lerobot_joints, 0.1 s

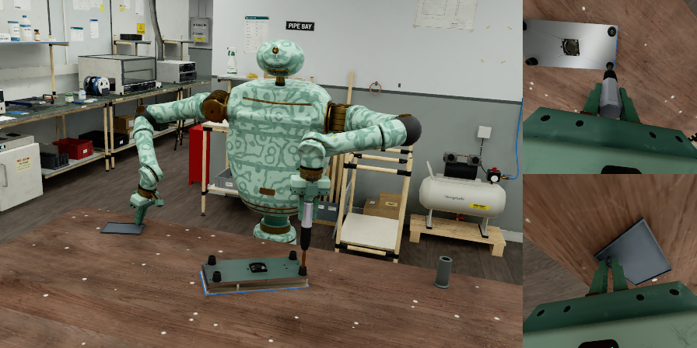R joints -9 81 -30 118 68 -84 170, 247 -479 787, -6 -30 -95, 98 -18 0, 10. L joints 105 48 -106 113 120 -95 115, 436 209 991, 0 0 -100, -36 93 0, 29. Torso joints 347. Base. Camera 1757 454 1515, -92 -27 -29, -30 95 5
{"right_j1.pos": -9.0, "right_j2.pos": 80.8, "right_j3.pos": -30.3, "right_j4.pos": 118.5, "right_j5.pos": 68.2, "right_j6.pos": -84.5, "right_j7.pos": 170.2, "right_grip.pos": 9, "left_j1.pos": 104.9, "left_j2.pos": 47.6, "left_j3.pos": -105.7, "left_j4.pos": 113.4, "left_j5.pos": 120.1, "left_j6.pos": -94.7, "left_j7.pos": 114.7, "left_grip.pos": 27, "t1.pos": 347.0, "forward.pos": 0.0, "left.pos": 0.0, "turn_left.pos": 0.0}

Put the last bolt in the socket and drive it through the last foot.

{"right_j1.pos": -8.8, "right_j2.pos": 79.6, "right_j3.pos": -30.5, "right_j4.pos": 117.7, "right_j5.pos": 67.5, "right_j6.pos": -84.7, "right_j7.pos": 169.9, "right_grip.pos": 9, "left_j1.pos": 104.3, "left_j2.pos": 47.7, "left_j3.pos": -105.7, "left_j4.pos": 113.4, "left_j5.pos": 119.6, "left_j6.pos": -94.3, "left_j7.pos": 114.4, "left_grip.pos": 17, "t1.pos": 346.8, "forward.pos": 0.0, "left.pos": -0.1, "turn_left.pos": 0.0}
